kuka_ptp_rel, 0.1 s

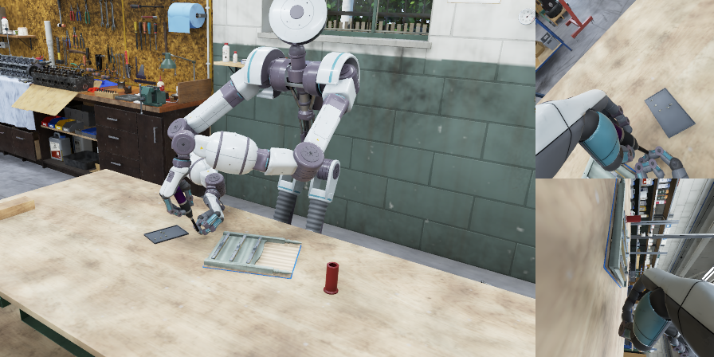R joints 52 43 -78 106 -31 -35 26, 676 -53 798, 84 -14 -53, 27 95 18, 0, tips 24 50 133, 28 66 135, 9 55 86. L joints 73 11 -57 77 45 -96 35, 735 -67 920, -44 14 -89, -86 23 46, 23, tips 21 -30 153, 34 -72 154, 8 -74 154. Torso joints 525. Base. Camera 1921 1086 1608, -79 -52 -33, -56 83 3

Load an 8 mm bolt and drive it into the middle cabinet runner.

L: PTP_REL {A1 -0.16, A2 0.33, A3 0.42, A4 0.07, A5 1.64, A6 1.11, A7 -3.78}
L: GRIP(8.2)
